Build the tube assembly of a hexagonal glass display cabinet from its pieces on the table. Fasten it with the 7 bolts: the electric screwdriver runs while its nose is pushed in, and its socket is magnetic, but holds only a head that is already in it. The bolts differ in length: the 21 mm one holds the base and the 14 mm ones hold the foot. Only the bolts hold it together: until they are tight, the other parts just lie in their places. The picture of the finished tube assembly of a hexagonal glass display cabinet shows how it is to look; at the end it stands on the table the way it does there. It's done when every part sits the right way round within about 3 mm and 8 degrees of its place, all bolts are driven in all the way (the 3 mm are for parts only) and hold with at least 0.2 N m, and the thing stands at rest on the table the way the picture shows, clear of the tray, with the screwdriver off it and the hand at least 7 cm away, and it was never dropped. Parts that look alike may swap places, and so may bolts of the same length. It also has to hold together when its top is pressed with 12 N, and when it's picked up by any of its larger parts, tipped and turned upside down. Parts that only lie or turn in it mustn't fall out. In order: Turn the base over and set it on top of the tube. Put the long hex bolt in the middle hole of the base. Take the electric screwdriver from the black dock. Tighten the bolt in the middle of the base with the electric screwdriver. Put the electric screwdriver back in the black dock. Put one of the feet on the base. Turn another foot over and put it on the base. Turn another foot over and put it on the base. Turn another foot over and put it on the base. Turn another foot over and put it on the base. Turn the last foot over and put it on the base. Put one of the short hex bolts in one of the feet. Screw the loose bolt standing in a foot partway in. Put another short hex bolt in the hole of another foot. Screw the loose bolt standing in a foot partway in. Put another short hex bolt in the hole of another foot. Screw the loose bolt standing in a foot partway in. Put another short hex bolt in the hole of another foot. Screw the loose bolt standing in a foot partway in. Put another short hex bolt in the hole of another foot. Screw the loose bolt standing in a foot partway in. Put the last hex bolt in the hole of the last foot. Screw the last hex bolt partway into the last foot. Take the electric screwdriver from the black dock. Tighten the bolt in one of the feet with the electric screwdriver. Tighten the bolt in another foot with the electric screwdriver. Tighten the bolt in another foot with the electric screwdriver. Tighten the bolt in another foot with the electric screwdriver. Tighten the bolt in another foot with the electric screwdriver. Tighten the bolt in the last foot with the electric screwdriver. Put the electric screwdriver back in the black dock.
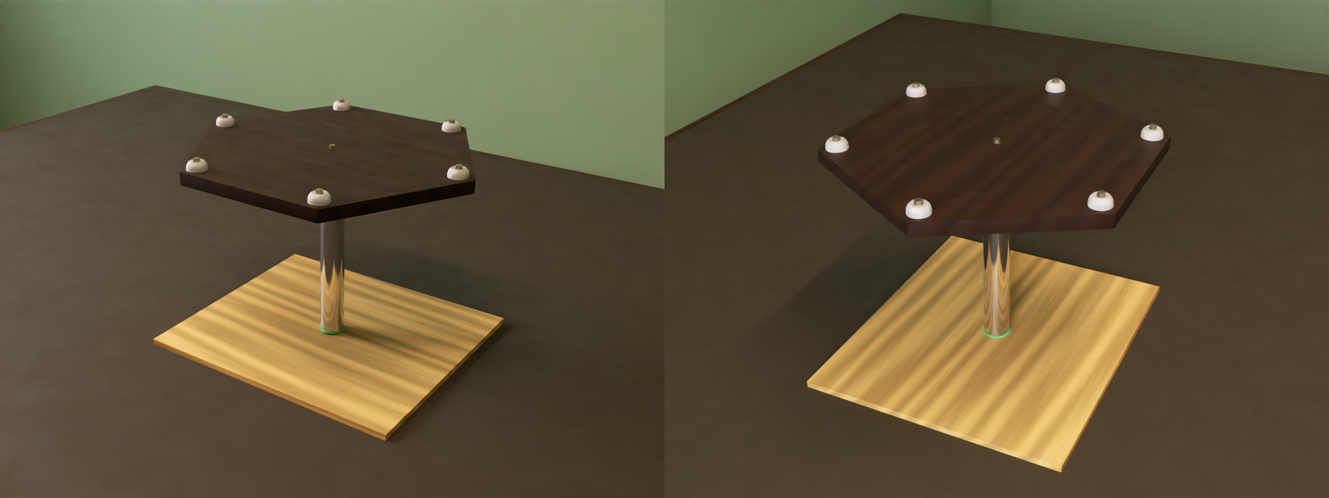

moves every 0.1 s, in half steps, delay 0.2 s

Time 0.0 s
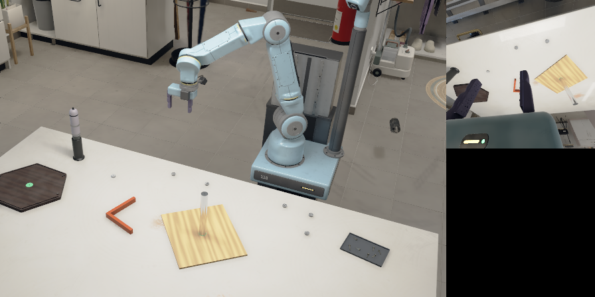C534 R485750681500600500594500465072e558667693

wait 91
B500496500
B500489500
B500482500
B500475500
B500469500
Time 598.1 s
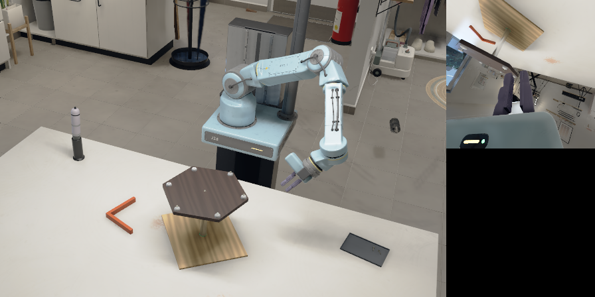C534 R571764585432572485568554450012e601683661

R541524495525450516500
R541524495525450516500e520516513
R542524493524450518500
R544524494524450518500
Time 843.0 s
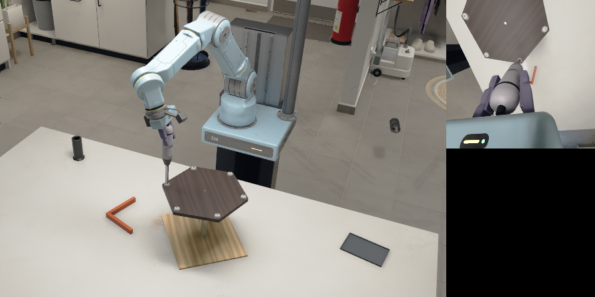C534 R474725586530595489466500406034e504658657

hold
hold
hold
hold
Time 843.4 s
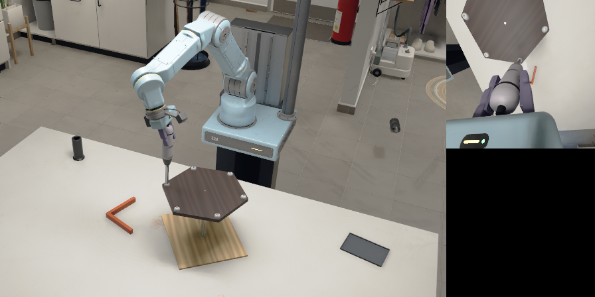C534 R474725586530595489466500406034e504658657

hold
hold
R498510499
hold
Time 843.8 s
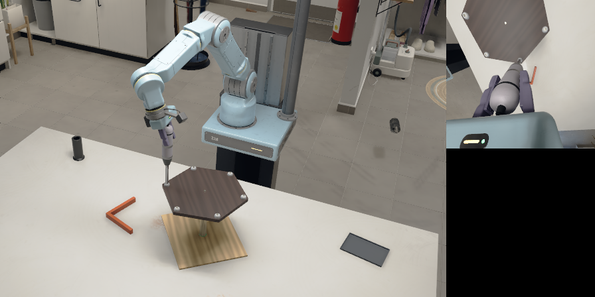C534 R474725586530595489466500406034e504658657

hold
R500508500
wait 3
Re508502493
hold
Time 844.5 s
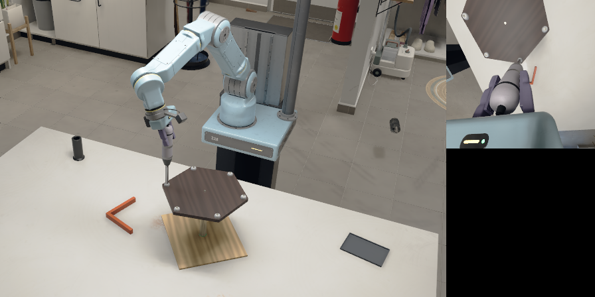C534 R474726586530595489466500406034e503658657

hold
hold
hold
hold
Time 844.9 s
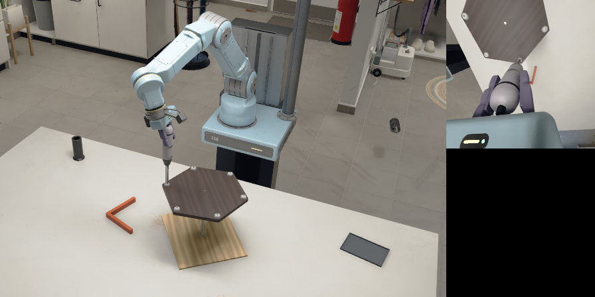C534 R474726586530595489466500406034e505658656

hold
hold
hold
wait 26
R500508500
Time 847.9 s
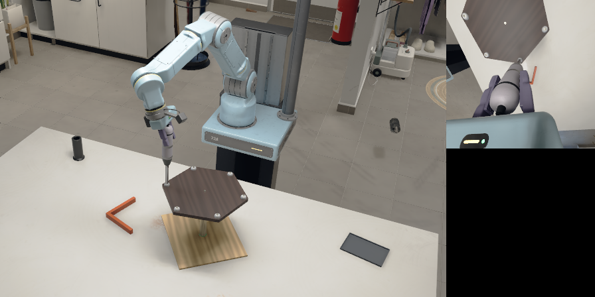C534 R474726586530595489466500406034e505658656

R501506503
R502506505497500501500
R502504508496500503500
R505502512494500503500
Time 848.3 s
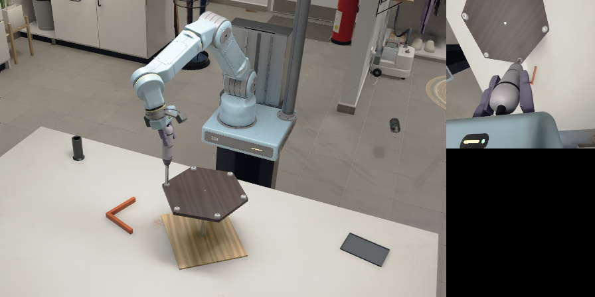C534 R474725586530595488466499406034e505658657

R507502517491500504500
R507502520490500506500
R508502518490500506500
R507504517493500505500
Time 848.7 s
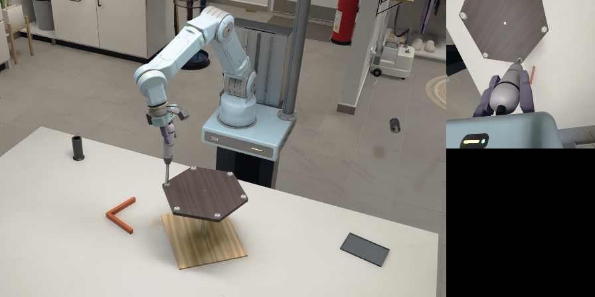C534 R475725589528595483466493406034e507653661

R507504517491500504500
R508506518490500506500
R508504518490500506500
R508506518490500506500
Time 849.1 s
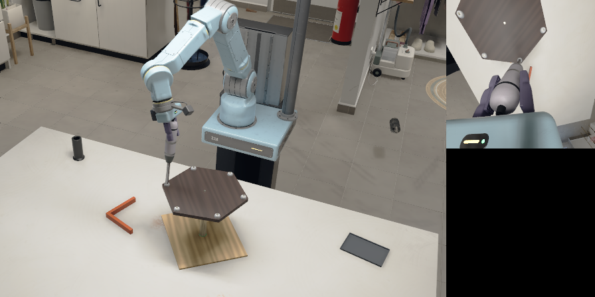C534 R477725592524594474466483407034e510649667

R507506517490500506500
R508506518490500506500
R507506517491500504500
R505506516491498504500
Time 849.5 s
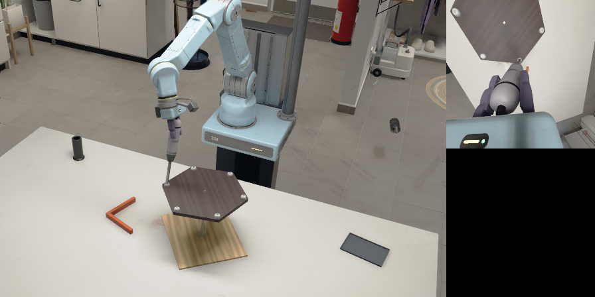C534 R479725596519592466467473410034e512644674

R505504516493500505500
R506502515493500505500
R504498509495500504500
R502492505498500504500
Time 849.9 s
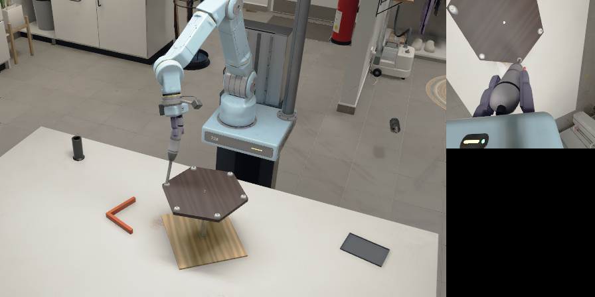C534 R480726600516589458468464412034e514641679

R501488503
R501486503
R499488502
R499490502
